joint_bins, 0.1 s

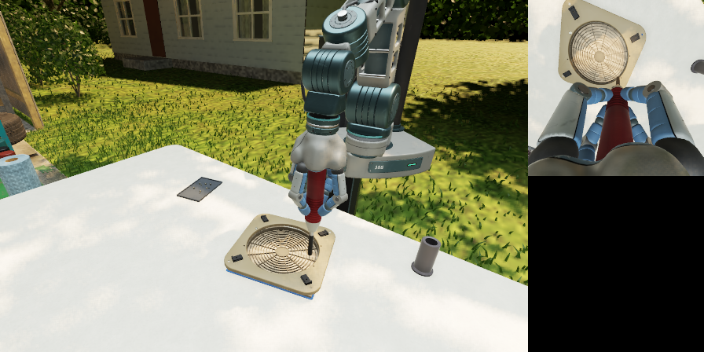R joints 33 13 3 126 1 50 -78, 408 -311 196, 1 -3 -100, 85 52 0, 27, tips 0 -21 156, 24 0 156, 0 25 156, -23 0 157. Torso joints 594. Base. Camera 879 -498 523, -87 15 -47, 17 98 0

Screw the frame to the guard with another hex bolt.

127 127 128 130 129 124 124 19 128 128 128 128 128 128 128 128 128 128 128 128 128 128 128 128
